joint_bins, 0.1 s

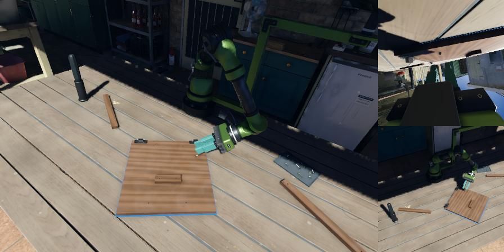R joints -32 46 36 115 -106 110 -51, 294 182 57, 52 -68 -52, 79 61 0, 20. Camera 792 431 593, -67 -40 -62, -57 82 8

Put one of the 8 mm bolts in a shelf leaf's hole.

126 130 126 127 127 130 128 54
